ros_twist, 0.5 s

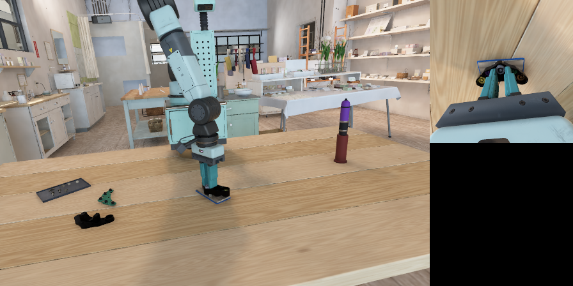R 433 -20 45, 0 0 -100, -84 -54 0, 18. Camera 1149 -133 392, -94 18 -29, 20 98 -6

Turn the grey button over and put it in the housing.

twist: {linear: {x: 0.000, y: 0.000, z: 0.000}, angular: {x: 0.00, y: 0.00, z: 0.00}}
gripper: {position: 0.033}
